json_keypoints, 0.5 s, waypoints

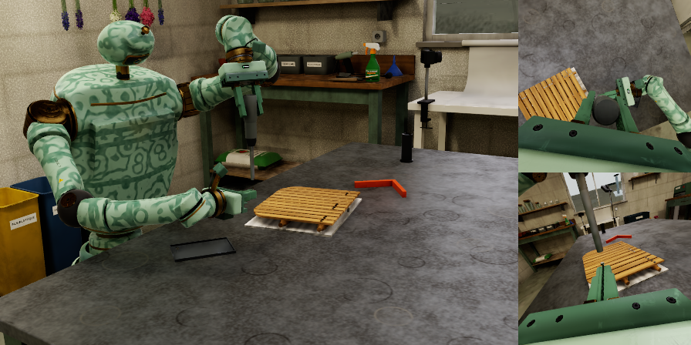R 609 48 870, -8 99 -11, 100 8 0, 2. L 617 56 1084, 39 -15 -91, -35 -94 0, 34. Base. Camera 1631 -921 1314, -69 68 -26, 71 71 -4
{"right": {"points": [618.5, -70.7, 883.9, 597.9, 47.3, 870.3, 619.3, 49.0, 870.3]}, "left": {"points": [570.1, 73.9, 1192.6, 607.8, 30.3, 1083.9, 626.8, 80.8, 1083.7]}, "base": [0.0, 0.0, 0.000]}

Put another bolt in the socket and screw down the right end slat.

{"right": {"points": [621.3, -73.5, 899.9, 601.4, 44.5, 886.3, 621.4, 46.1, 886.3]}, "left": {"points": [569.6, 74.5, 1194.3, 609.0, 35.6, 1085.6, 624.5, 76.8, 1085.4]}, "base": [-0.2, 0.2, 0.001]}
